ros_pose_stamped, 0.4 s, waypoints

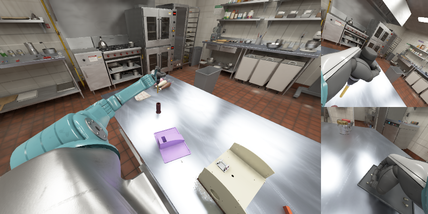R 497 -493 8, 39 -32 -86, -63 -77 1, 0, tips 18 41 105, 19 54 107, 7 44 64. L 612 634 332, 96 -10 -25, -11 -99 -4, 0, tips 14 -41 121, 21 -44 123, 6 -46 123. Base. Head 51 38. Camera 119 67 627, 49 61 -62, 78 -63 0
right_pose: {position: {x: 0.4973, y: -0.4925, z: 0.0079}, orientation: {x: 0.910, y: -0.324, z: 0.244, w: 0.090}}
right_gripper: {position: 0.0000}
right_thumb: {thumb_x: 0.0182, thumb_y: 0.0406, thumb_z: 0.1051}
right_index: {index_x: 0.0190, index_y: 0.0540, index_z: 0.1067}
right_middle: {middle_x: 0.0068, middle_y: 0.0444, middle_z: 0.0641}
left_pose: {position: {x: 0.6124, y: 0.6342, z: 0.3318}, orientation: {x: 0.788, y: -0.058, z: 0.613, w: 0.019}}
left_gripper: {position: 0.0000}
left_thumb: {thumb_x: 0.0138, thumb_y: -0.0412, thumb_z: 0.1214}
left_index: {index_x: 0.0210, index_y: -0.0439, index_z: 0.1233}
left_middle: {middle_x: 0.0058, middle_y: -0.0462, middle_z: 0.1226}
base: {forward: 0.0000, left: 0.0000, turn_left: 0.000}
head: {pan: 0.890, tilt: 0.669}

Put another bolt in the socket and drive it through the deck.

right_pose: {position: {x: 0.4974, y: -0.4923, z: 0.0130}, orientation: {x: 0.910, y: -0.324, z: 0.244, w: 0.090}}
right_thumb: {thumb_x: 0.0182, thumb_y: 0.0415, thumb_z: 0.1045}
right_index: {index_x: 0.0191, index_y: 0.0528, index_z: 0.1061}
right_middle: {middle_x: 0.0068, middle_y: 0.0444, middle_z: 0.0645}
left_pose: {position: {x: 0.6121, y: 0.6340, z: 0.3325}, orientation: {x: 0.790, y: -0.058, z: 0.611, w: 0.019}}
left_gripper: {position: 0.0004}
left_thumb: {thumb_x: 0.0287, thumb_y: -0.0701, thumb_z: 0.1054}
left_index: {index_x: 0.0160, index_y: -0.0118, index_z: 0.0992}
left_middle: {middle_x: 0.0050, middle_y: -0.0383, middle_z: 0.1174}
base: {forward: 0.0000, left: 0.0002, turn_left: 0.000}
